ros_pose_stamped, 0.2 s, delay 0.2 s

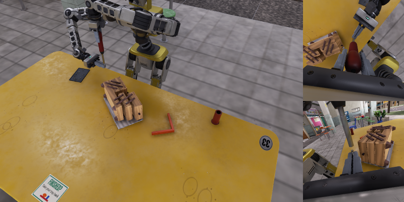R 315 -136 159, 0 99 -11, 100 0 0, 2. L 315 -125 364, 1 -1 -100, -94 -34 0, 34. Base. Camera 1148 668 1008, -60 -32 -73, -47 88 0
right_pose: {position: {x: 0.3148, y: -0.1356, z: 0.1593}, orientation: {x: -0.528, y: -0.527, z: -0.471, w: 0.471}}
right_gripper: {position: 0.0018}
left_pose: {position: {x: 0.3153, y: -0.1251, z: 0.3638}, orientation: {x: 0.818, y: -0.575, z: 0.007, w: 0.002}}
left_gripper: {position: 0.0345}
base: {forward: 0.0000, left: 0.0000, turn_left: 0.000}

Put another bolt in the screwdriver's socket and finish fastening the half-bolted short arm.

right_pose: {position: {x: 0.3149, y: -0.1355, z: 0.1603}, orientation: {x: -0.528, y: -0.527, z: -0.471, w: 0.471}}
right_gripper: {position: 0.0000}
left_pose: {position: {x: 0.3142, y: -0.1253, z: 0.3496}, orientation: {x: 0.818, y: -0.575, z: 0.004, w: 0.002}}
left_gripper: {position: 0.0003}
base: {forward: -0.0002, left: 0.0000, turn_left: 0.000}
